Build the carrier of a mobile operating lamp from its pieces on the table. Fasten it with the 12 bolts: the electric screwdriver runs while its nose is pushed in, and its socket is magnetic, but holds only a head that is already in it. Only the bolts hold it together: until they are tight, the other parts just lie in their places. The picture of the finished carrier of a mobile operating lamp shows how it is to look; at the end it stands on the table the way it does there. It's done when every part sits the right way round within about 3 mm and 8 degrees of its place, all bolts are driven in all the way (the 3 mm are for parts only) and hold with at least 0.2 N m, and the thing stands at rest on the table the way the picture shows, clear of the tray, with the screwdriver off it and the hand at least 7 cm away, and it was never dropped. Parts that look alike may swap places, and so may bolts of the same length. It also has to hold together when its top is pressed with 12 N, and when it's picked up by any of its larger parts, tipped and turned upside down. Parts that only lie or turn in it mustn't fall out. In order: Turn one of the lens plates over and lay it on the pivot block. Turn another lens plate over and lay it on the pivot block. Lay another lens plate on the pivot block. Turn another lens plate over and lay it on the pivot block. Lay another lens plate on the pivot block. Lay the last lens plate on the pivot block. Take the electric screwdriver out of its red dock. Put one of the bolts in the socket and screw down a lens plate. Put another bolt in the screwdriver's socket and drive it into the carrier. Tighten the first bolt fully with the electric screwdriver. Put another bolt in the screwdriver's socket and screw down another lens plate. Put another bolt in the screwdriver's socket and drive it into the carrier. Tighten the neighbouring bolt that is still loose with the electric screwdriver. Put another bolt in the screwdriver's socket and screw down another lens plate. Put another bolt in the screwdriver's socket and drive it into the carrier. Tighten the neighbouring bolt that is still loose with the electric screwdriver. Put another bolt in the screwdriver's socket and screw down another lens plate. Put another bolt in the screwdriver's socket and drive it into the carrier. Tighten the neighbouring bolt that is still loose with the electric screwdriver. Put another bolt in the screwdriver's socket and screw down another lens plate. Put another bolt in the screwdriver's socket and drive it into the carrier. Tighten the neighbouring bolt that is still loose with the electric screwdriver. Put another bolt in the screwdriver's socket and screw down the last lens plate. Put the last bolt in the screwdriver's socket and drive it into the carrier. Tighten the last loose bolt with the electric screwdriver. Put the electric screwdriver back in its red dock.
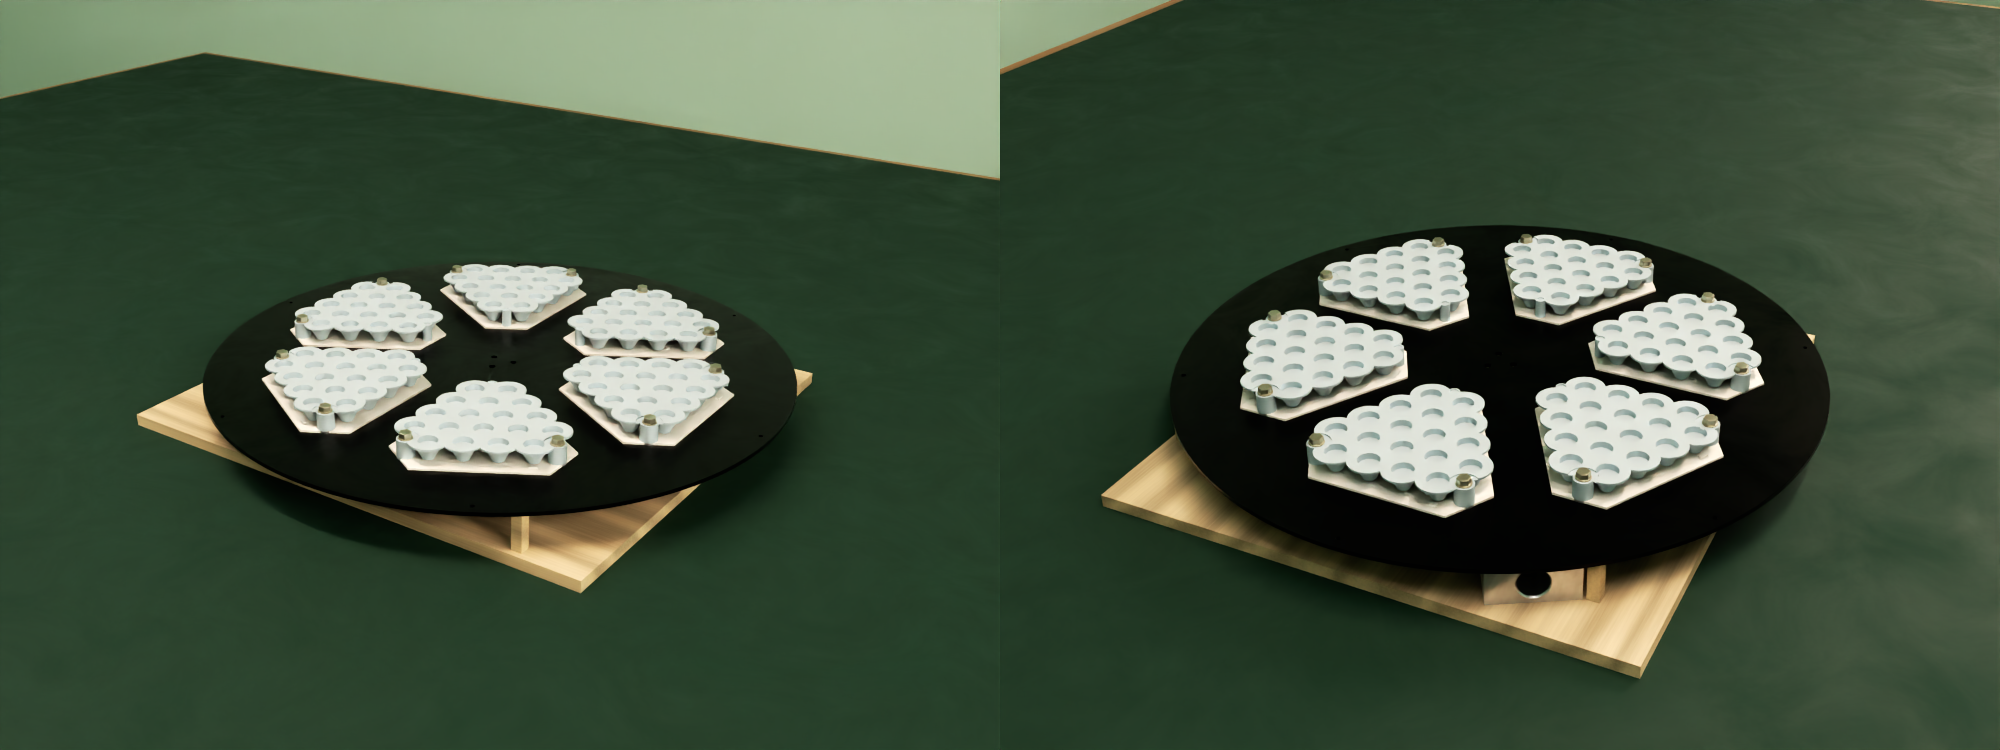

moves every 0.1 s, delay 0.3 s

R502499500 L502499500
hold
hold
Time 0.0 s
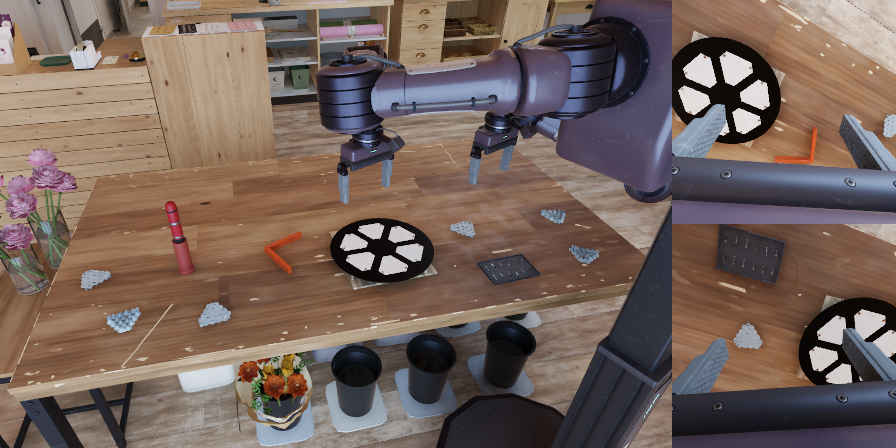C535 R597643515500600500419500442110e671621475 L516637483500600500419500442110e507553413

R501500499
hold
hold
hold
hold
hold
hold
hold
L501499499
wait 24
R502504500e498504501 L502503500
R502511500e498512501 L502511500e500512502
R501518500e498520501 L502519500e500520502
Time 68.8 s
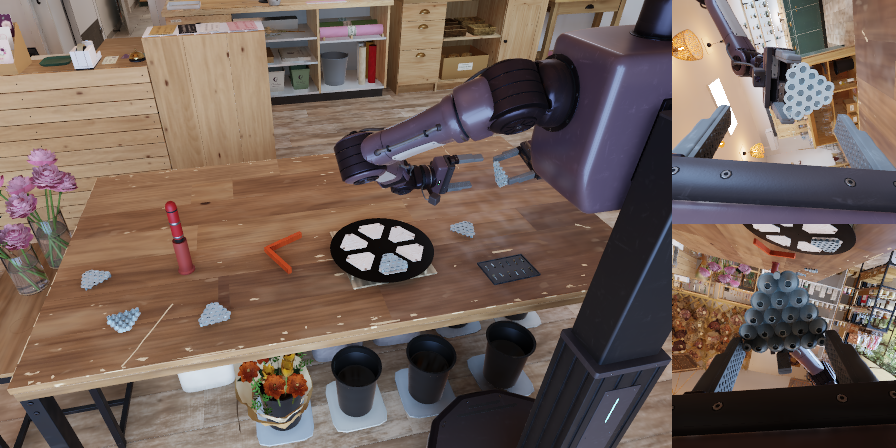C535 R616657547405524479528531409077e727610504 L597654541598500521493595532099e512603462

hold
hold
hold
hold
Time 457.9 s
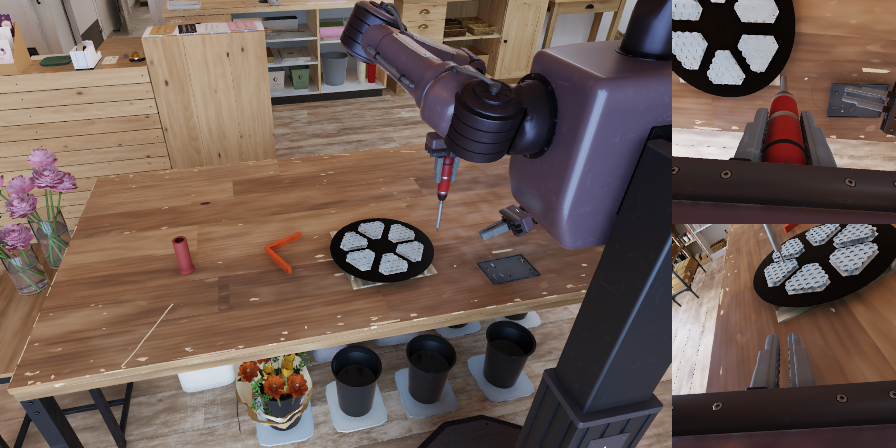C535 R602694517412543482496531595008e702608488 L567648518500600500598500521029e516547477

R513508489488515477500 L455508497
R513507490489516477500 L454507497
R512508489490517477500 L454506497
R512508489492518478500 L456506498e484510483
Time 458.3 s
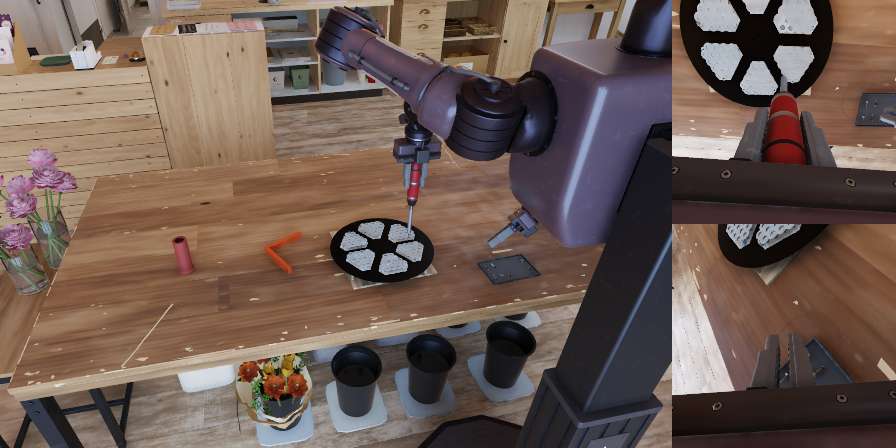C535 R607697513427566485525546585008e706603487 L550652517500600500598500521029e505548469

R512508489494519478500 L456507497
R513507489495520478500 L455507496e485515483
R513506490496521479500 L458509496
R513507490498522479500 L463512495
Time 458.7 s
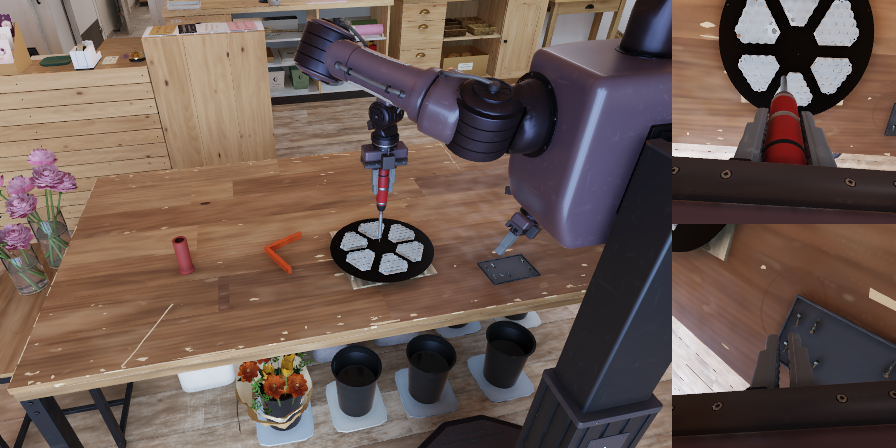C535 R613702508454588491565541564008e706603488 L527656517500600500598500521029e496551460

R512506490499521480500 L476512497
R511505491501519482500 L490512498e499513501
R509506493501514487500e479509506 L499508499
R506508494501509492500
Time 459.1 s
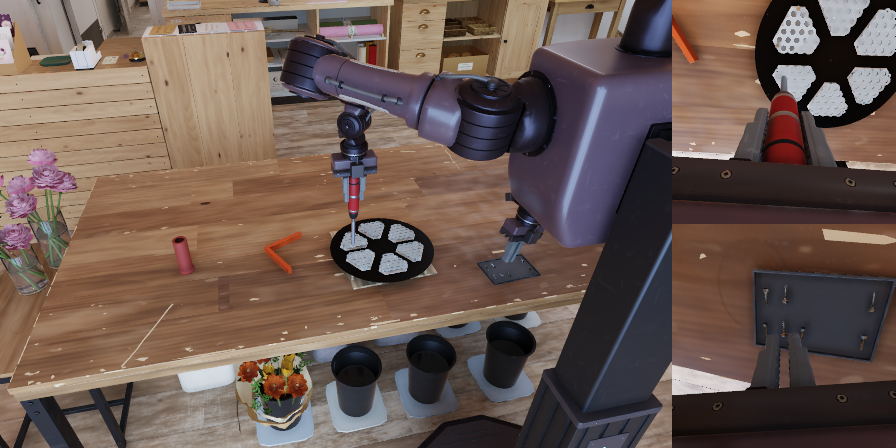C535 R618705504482598497592517536008e700606490 L509661515500600500598500521029e490556453

R505506496
R502501498500501499500 L502496500
hold
hold
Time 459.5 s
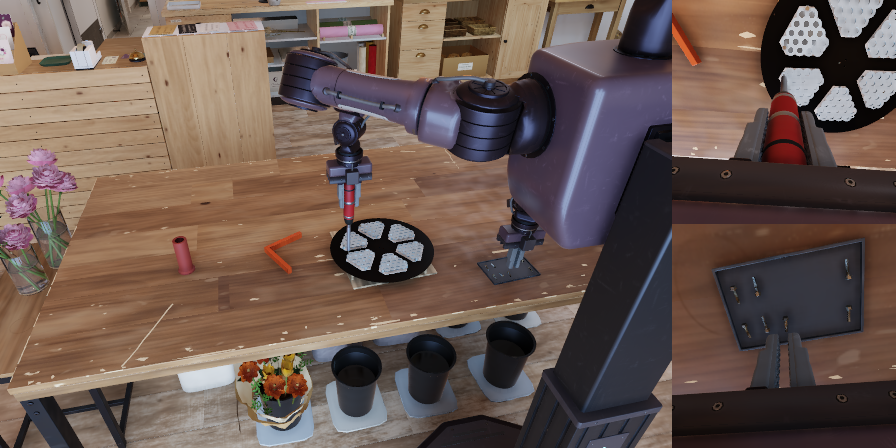C535 R621708502499600501598501518008e692610492 L507665515500600500598500521029e489560452

hold
R501500499
hold
hold
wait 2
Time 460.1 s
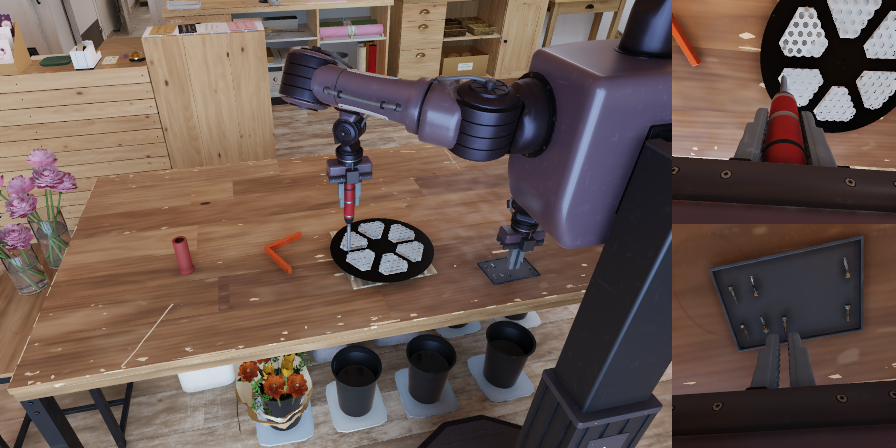C535 R622708501500600500598500518008e691610492 L507665515500600500598500521029e489560452

hold
hold
hold
hold
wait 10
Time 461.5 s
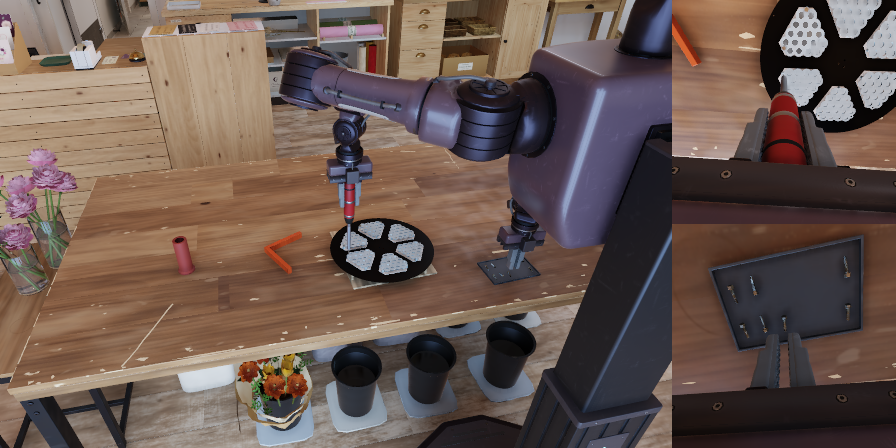C535 R622708501500600500598500518008e691610492 L507665515500600500598500521029e489560452

hold
hold
hold
hold
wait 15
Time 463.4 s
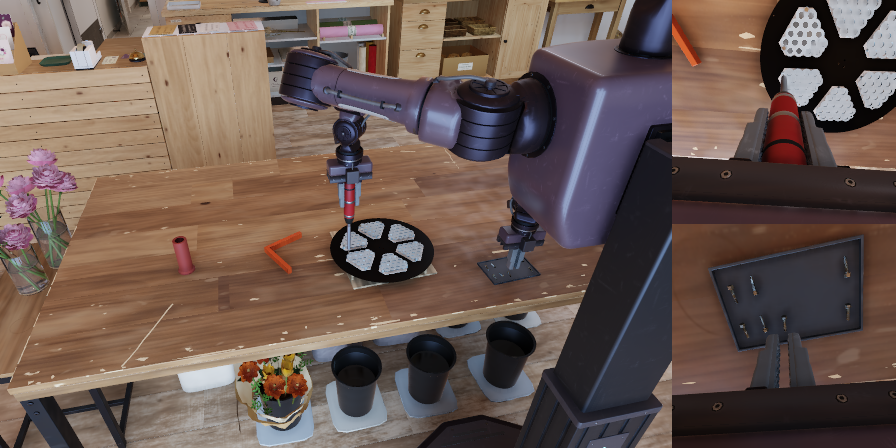C535 R622708501500600500598500518008e691610492 L507665515500600500598500521029e489560452

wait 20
R501500499
R502507500500502500500 L501500499
R502514501500505500500 L500501499
R502515500500504500500 L500502499
R501512500 L502502498
R501508500 L502502498
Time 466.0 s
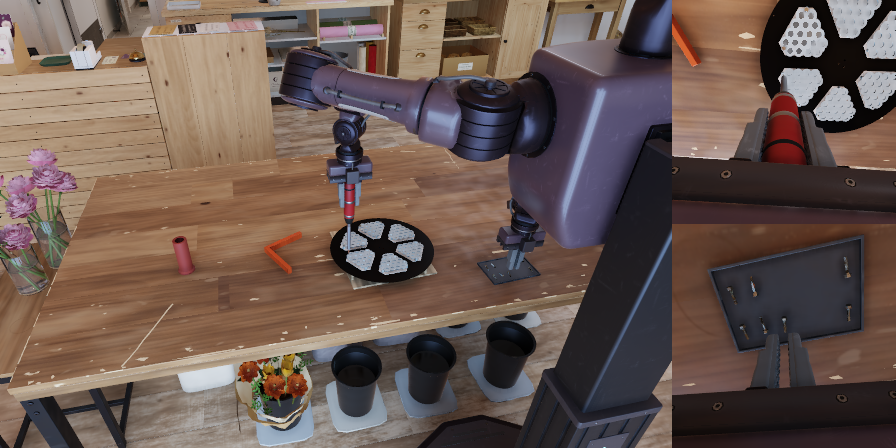C535 R622709502500600500599500516008e691611492 L507665515500600500598500521029e489560452

R501505499
R501503499 L501500498
R501503499 L501501498
R500503499
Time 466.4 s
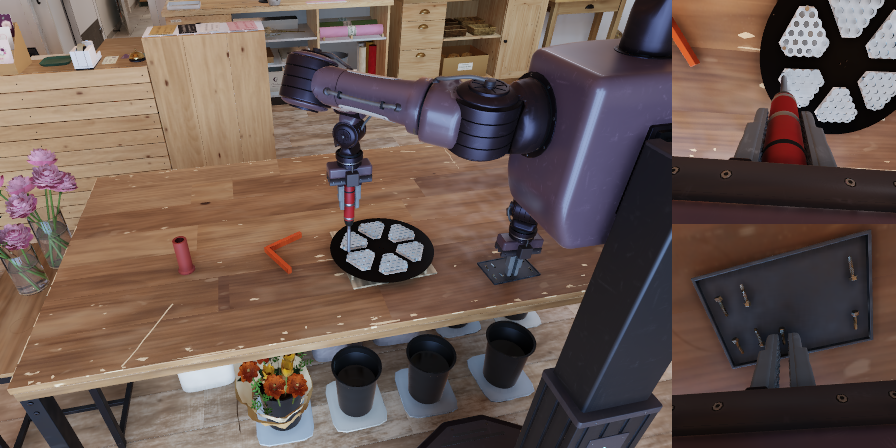C535 R622715502500600500599500513008e689612491 L507667515500600500598500521029e489561452

hold
R499500499
R500500499
R500500499500501500492
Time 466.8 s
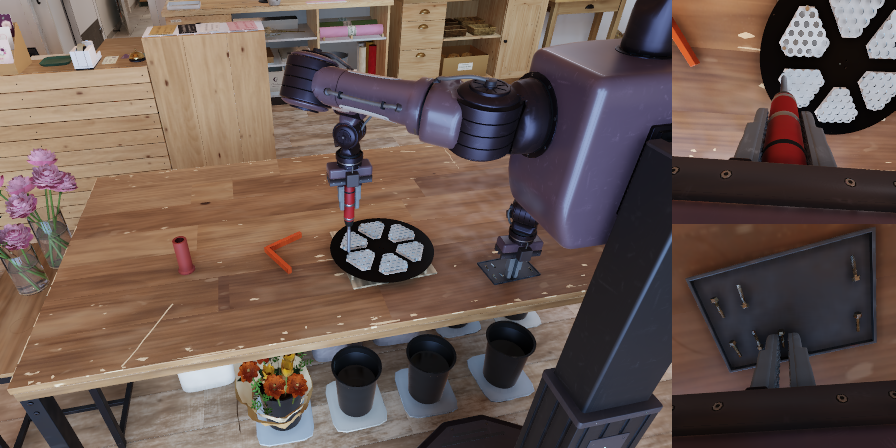C535 R622717502500600500599500513008e689613490 L507667515500600500598500521029e489561452

hold
hold
hold
hold
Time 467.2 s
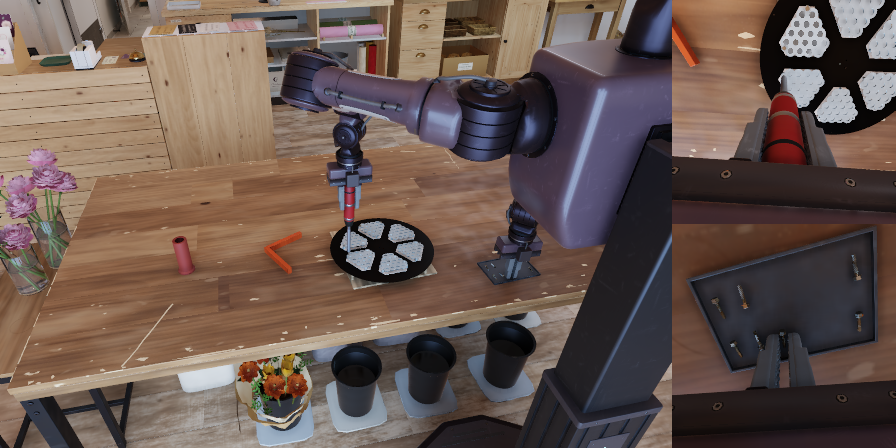C535 R622717502500600500599500512008e689613490 L507667515500600500598500521029e489561452

hold
hold
hold
hold
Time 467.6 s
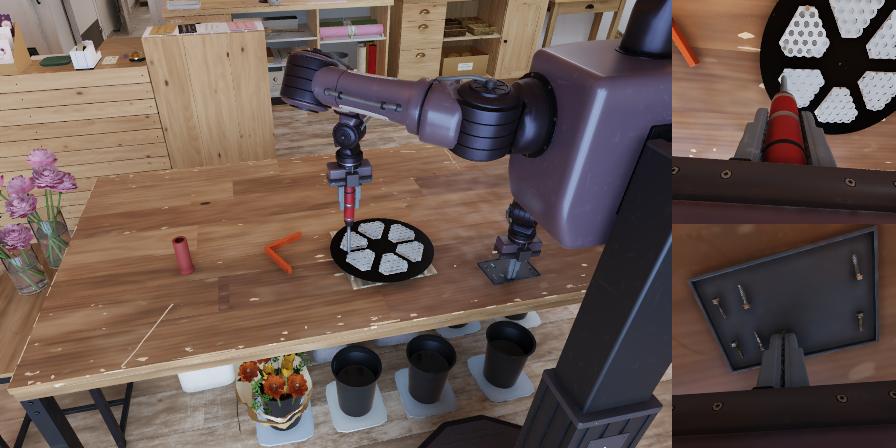C535 R622717502500600500599500512001e689613490 L507667515500600500598500521029e489561452

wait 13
L500500498
L500498498
L500497498e502496503
L500496499
hold
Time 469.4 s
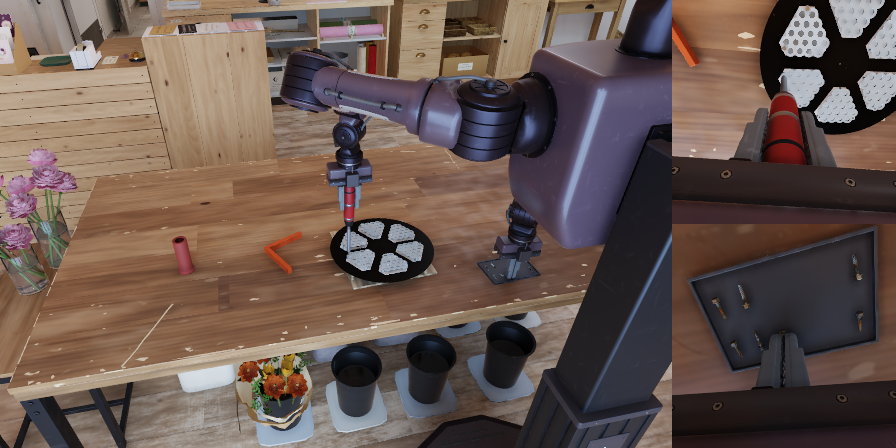C535 R622717502500600500599500512002e689613490 L507667515500600500598500521029e489561452

L501498499
L501499499
L501500499
L501501500
